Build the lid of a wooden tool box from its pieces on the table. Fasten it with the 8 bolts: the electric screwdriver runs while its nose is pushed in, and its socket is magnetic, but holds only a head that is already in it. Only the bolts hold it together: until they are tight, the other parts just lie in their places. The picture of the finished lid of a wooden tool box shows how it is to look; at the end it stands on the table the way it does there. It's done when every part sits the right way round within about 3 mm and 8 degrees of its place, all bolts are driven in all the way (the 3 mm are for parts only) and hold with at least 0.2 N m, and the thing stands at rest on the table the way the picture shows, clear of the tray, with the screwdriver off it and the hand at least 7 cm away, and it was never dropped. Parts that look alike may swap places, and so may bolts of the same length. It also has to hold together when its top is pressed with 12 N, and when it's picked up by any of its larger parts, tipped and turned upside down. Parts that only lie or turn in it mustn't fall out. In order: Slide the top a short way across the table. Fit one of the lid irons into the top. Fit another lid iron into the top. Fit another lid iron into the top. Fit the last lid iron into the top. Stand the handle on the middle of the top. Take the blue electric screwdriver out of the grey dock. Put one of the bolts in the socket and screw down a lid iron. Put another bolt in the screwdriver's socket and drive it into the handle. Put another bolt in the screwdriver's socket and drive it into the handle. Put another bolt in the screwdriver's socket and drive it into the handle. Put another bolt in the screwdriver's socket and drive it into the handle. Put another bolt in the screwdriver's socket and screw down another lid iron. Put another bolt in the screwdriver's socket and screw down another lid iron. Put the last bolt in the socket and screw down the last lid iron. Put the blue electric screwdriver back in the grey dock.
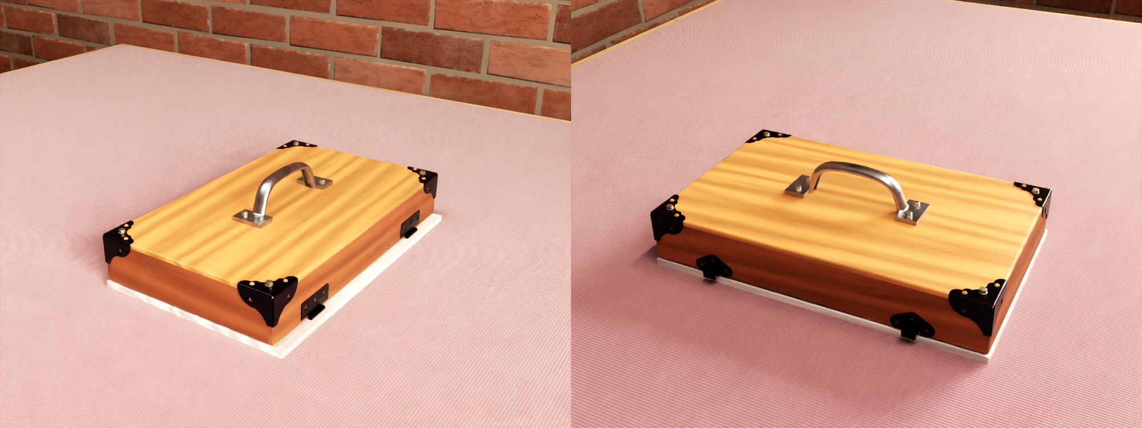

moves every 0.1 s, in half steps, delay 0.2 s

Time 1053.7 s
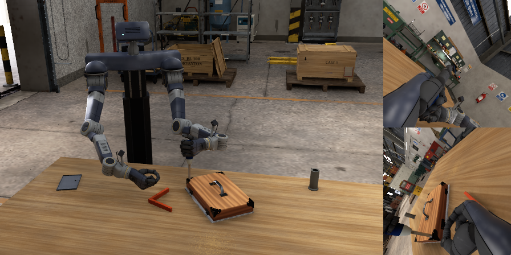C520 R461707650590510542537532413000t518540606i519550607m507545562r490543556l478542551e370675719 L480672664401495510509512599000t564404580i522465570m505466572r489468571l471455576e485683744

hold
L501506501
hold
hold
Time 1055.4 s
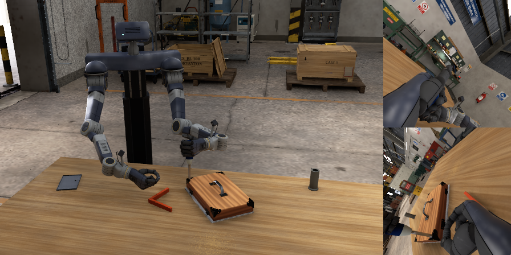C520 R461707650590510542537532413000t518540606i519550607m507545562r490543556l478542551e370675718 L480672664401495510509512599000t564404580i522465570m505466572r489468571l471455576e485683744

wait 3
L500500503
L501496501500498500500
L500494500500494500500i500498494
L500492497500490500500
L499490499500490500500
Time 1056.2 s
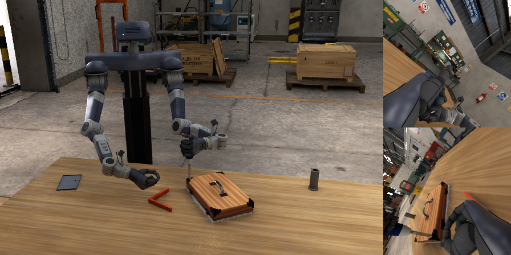C520 R461707649590510542537532413000t518540606i519550607m507545562r490543556l478542551e370675718 L480671664400495508508512599000t564404580i522465570m505467572r489468571l471455576e484684745

L499486501497498500500
L499484507499508499500
L499488507500512497500
L499492504500504497500
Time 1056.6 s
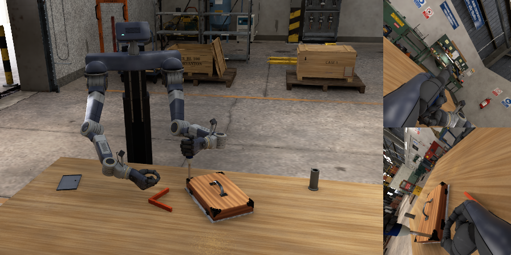C520 R461707649590510542537532413000t518540606i519550607m507545562r490543556l478542551e370676719 L480669663400494505504512599000t564404580i522466570m505467571r489468571l471455576e483684745

L499492501499496499500
hold
hold
hold
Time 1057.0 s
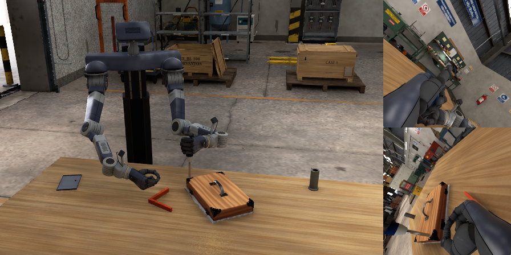C520 R461707649590510542537532413000t518540606i519550607m507545562r490543556l478542551e370676719 L480668663400494507506512599000t564404580i522466570m505467571r489468571l471455576e483684745

hold
hold
L499496501
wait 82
L497496503
R485498508499504504500t500503498i500499498m500500502r500499502l500499501e473506503 L497484503
R470500513496508510500t500501499i500502500m500500504r500498506l501498505 L497472503
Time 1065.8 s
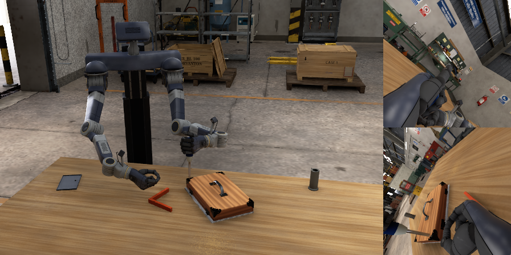C520 R461707649590510542537532413000t518540606i519550607m507545562r490543556l478542551e370675719 L480668663400494507506512599000t564404580i522466570m505467571r489468571l471455576e483683745

R454500518495512514500t500497500i499507501m500499509 L495462503
R446500521494514519500i499506501m500499506r500498507l501499507 L489458503
R438500525493516523500t500493501i499508501r500499505 L483458504
R432502528493518526500i499505500m499500502 L476460503500498500500
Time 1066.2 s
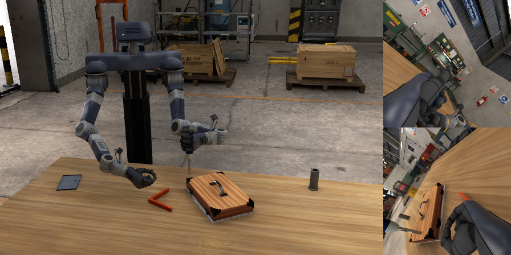C520 R454708652592518535528532410000t518539606i519554608m507544569r490541561l479539555e355680724 L479662663400494507506512599000t564404580i522466570m505467571r489468571l471455576e482683744

R430502531494518527500r500500502e408478522 L462464504
R427500531494518527500m500500502 L447468506500498503500
R425502530496520529500m500500502 L437468508
R427504531497520527500m500500502 L435470507
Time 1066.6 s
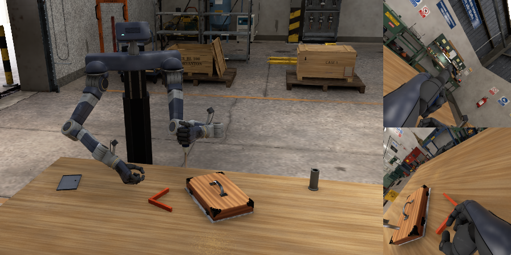C520 R439709657590538521509531405003t518533607i518560608m506544572r490540566l479539559e334676729 L473654663400494506505512599000t564404580i522466570m505467571r489468571l471455576e477685745

R428504530499520528500m500500502 L437470505499500501500
R428504530500520530500e464498535 L437470505500498503500i500498494e462506509
R429506528500520530500 L437470505
R429506528503520530500 L437470505500498503500
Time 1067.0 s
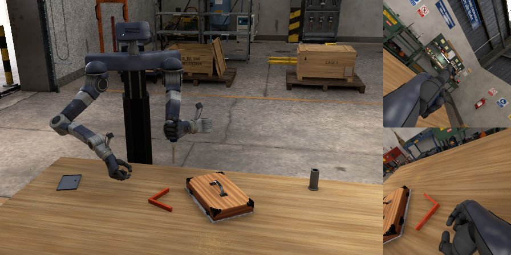C520 R423711662582556506488528405004t518533607i518561608m506544574r490540566l479539559e323674737 L459648664400491505504512599000t564404580i522466570m505467571r489468571l471455576e469687747

R429506528503520530500 L437472505m500497492
R429506525505520531500e480494520 L437472505
R429506525506520529500 L437472508500498503500
R428504527507520531500 L437472508i500498494
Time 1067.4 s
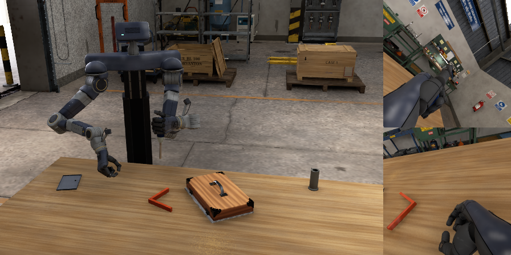C520 R406713668569573495468525409004t518533607i518561608m506544574r490540566l479539559e318674745 L445642664401490504503512599000t564404580i522466570m505467571r489468570l471455576e463688750

R428506527509520529500e485484505 L437472508
R429506525509520529500 L438470506499500501500
R429506525512522529500 L438470506500498503500
R431508527513522528500e490484494 L441472506i500498494
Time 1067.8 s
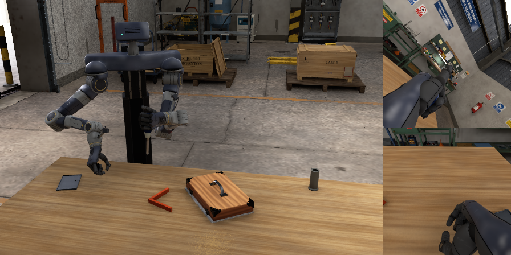C520 R390714673551586490450520416004t518533607i518561608m506544574r490540566l479539559e314672748 L430636665401488503502512599000t564404580i522466570m505467571r489468570l471455576e458689752

R431508524513520528500 L445474507
R432506522513520528500 L449476506499498501500
R435506522514520526500 L453478504500498503500
R438508522514518523500e494484492 L458478505i500498494
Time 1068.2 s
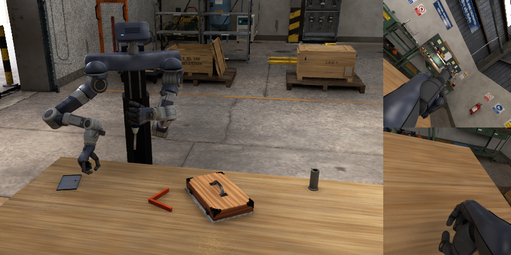C520 R374716678531595491434515427004t518533607i518561608m506544574r490540566l479539559e311669748 L417631666401486502501511599000t564404580i522466569m505467571r489468570l471455576e453688753

R446506521514516520500 L463480505
R453504520511514518500 L469484505
R460502515509512516500 L475486504500498500500
R465502512509510514500 L476486506i500498494
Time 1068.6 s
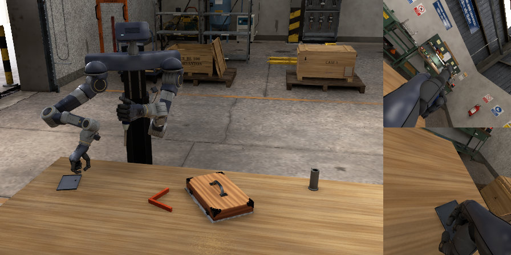C520 R360718682514599497423510437004t518533607i518561608m506544574r490540566l479539559e310666747 L408627666401485502500511599000t564404580i522466569m505467571r489468570l471455576e450687753

R475502510508506509500 L482488505
R482500508505506507500 L486490504500500500500
R489500506 L492492503
Li500498494
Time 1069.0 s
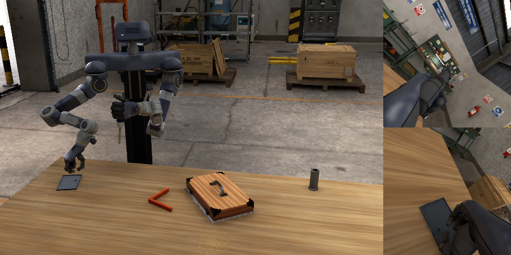C520 R352719685506600503418506443004t518533607i518561608m506544574r490540566l479539559e310665747 L403625666401484501499511599000t564404580i522466569m505467571r489468570l471455576e448687753

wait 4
L502498504
hold
hold
hold
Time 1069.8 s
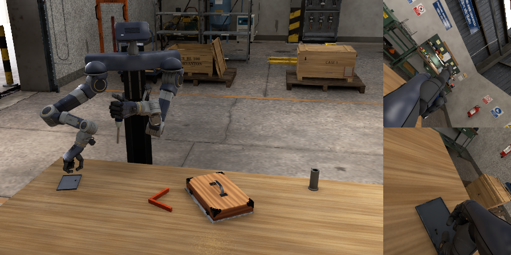C520 R351719685505600503417506444004t518533607i518561608m506544574r490540566l479539559e310665747 L402624667401484501499511599000t564404580i522466569m505467571r489468570l471455576e448687753

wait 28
R501502501499504501500
R501510501499512501500e511504488
R500520503500518503500
R500524503499522504500
R500526503497524503500
